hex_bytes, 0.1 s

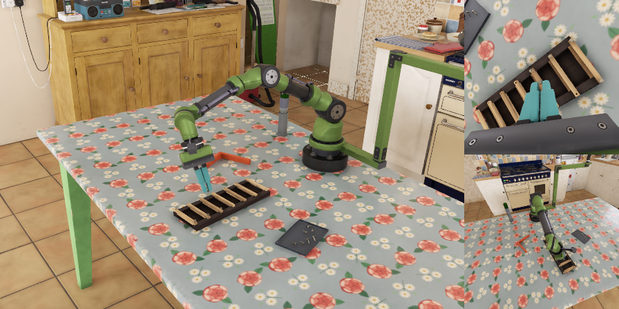R -65 730 1286, 31 89 -32, -93 21 -31, 6. Camera 814, 1 43 90, 100 -2 0

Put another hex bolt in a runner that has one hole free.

76C8A07FF79D85F746FF9
